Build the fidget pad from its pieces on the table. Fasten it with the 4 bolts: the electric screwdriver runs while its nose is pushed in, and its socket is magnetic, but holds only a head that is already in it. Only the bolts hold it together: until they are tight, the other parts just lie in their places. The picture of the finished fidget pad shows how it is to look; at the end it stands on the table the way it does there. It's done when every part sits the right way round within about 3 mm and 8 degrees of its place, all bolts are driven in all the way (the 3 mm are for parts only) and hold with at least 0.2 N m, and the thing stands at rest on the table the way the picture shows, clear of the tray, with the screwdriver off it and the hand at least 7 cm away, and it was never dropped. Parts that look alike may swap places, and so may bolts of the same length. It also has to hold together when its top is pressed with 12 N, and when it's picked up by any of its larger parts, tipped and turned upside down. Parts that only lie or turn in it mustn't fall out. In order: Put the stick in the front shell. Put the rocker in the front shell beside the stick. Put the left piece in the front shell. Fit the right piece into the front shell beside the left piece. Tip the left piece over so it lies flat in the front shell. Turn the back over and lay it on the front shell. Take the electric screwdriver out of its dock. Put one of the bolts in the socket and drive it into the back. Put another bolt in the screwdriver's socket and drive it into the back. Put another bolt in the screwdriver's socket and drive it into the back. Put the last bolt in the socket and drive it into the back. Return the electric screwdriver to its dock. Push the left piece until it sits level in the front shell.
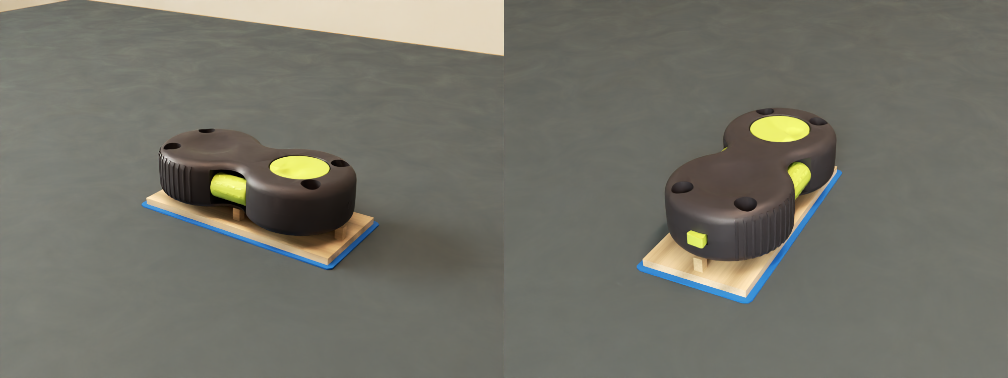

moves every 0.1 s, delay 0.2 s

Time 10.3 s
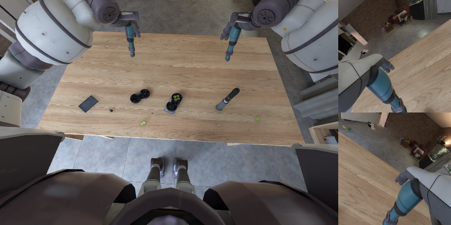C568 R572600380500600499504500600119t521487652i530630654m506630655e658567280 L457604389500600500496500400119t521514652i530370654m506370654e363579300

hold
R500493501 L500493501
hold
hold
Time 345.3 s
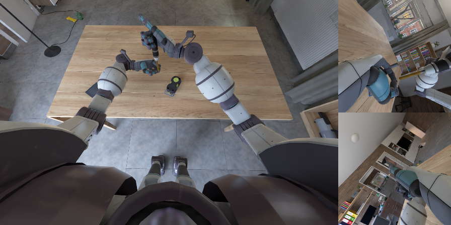C568 R467587367408494462462501592000t585617598i532550583m507547576e599632283 L483645375564495423424480438000t525451633i528435635m509445583e408631291

hold
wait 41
L502500500501500498500
L504500500503499495500
L507500499506500491500
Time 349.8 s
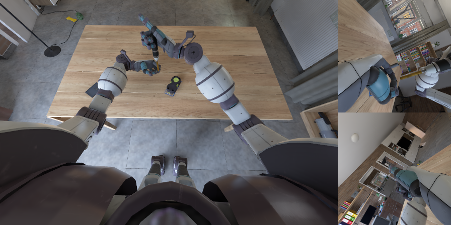C568 R467587367408494462462501592000t585617598i532550583m507547576e599632283 L483645375564495423424480438000t525451633i528435635m509445583e408631291

L509500498507500488500
L510500499508500487500
L510501499508500487500
L508499499507500490500
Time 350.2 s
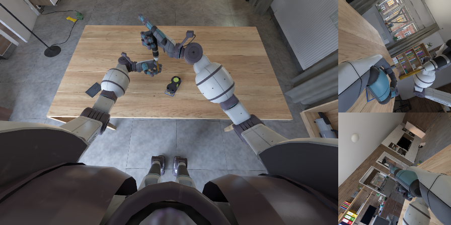C568 R467587367408494462462501592000t585617598i532550583m507547576e599632283 L485645375563493423423494437000t525451633i528435635m509445583e413633291

L506496499505500492500
L503495499
L501496499
hold
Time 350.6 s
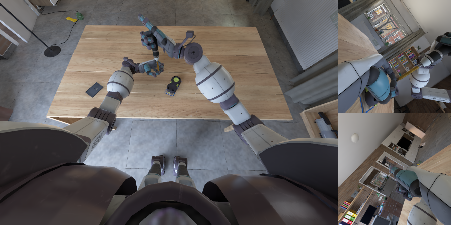C568 R467587367408494462462501592000t585617598i532550583m507547576e599632283 L488644375562492422423511437000t525451633i528435635m509445583e419634292

hold
Lt501497498
hold
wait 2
L500499500
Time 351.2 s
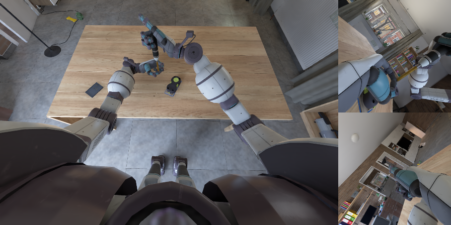C568 R467587367408494462462501592000t585617598i532550583m507547576e599632283 L489643375562491422423513437000t525451633i528435635m509445583e420635292

hold
L499498500
L499497500
L500497500
L500497499
L500497499
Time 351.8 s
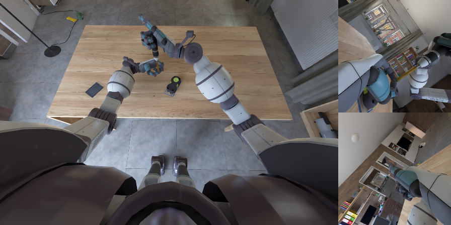C568 R467587367408494462462501592000t585617598i532550583m507547576e599632283 L488643375562491422423513437000t525451633i528435635m509445583e420635292

L500497500
L500497500
L499497500
L499496500
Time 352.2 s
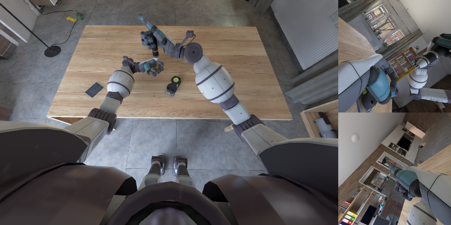C568 R467587367408494462462501592000t585617598i532550583m507547576e599632283 L488642375562491422423512437000t525451633i528435635m509445583e419635292

R500500500 L500500500
hold
hold
hold
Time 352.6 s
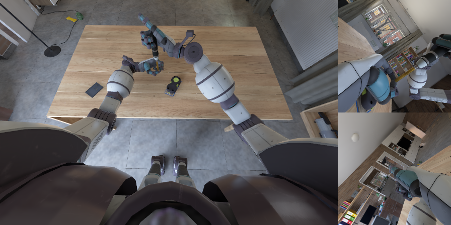C568 R467587367408495462462500592000t585617598i532550583m507547576e599632284 L488641375562491422423513437000t524451633i528436635m509445583e419635292

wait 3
L500500500
L500500501500499499500
L501499501
L502499499
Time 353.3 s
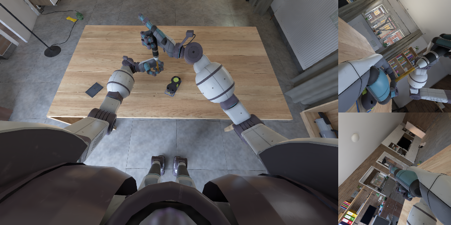C568 R467587367408494462462501592000t585617598i532550583m507547576e599632283 L488641375562491422423513437000t524451633i528436635m509445583e419635292

L503499499
hold
L501500501
L500500503
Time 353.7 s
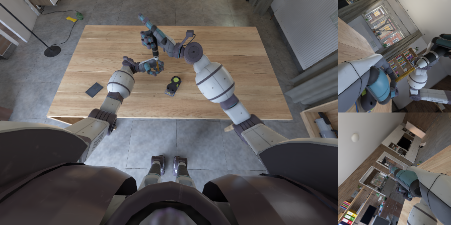C568 R467587367408494462462501592000t585617598i532550583m507547576e599632283 L489641375563491423424513437000t524451633i528436635m509445583e420635291

L500499503498500503500
L499499501495501507500
L499499498493501509500
L499499497492500510500
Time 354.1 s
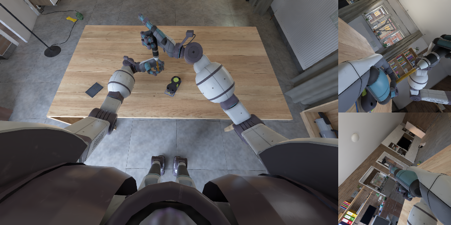C568 R467587367408494462462501592000t585617598i532550583m507547576e599632283 L489641376563491423424512437000t524451633i528436635m509445583e420635292

L499499497492500510500
L498499498493500509500
L498499499495500506500t502496498
L499500499t500497499i500503498
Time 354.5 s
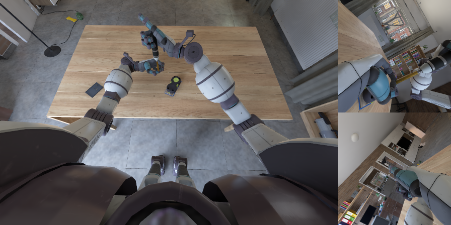C568 R467587367408495462462501592000t585617598i532550583m507547576e599632284 L489641375563490423423494437000t524451633i528436635m509445583e415634290

hold
hold
hold
L500500500500500501500
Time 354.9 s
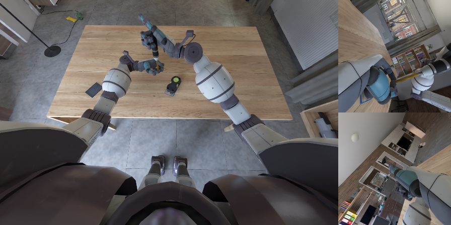C568 R467587367408494462462501592000t585617598i532550583m507547575e599632283 L488641375564490424423488437000t523451633i528436635m509445583e413634290

hold
hold
hold
L500499499m500500501
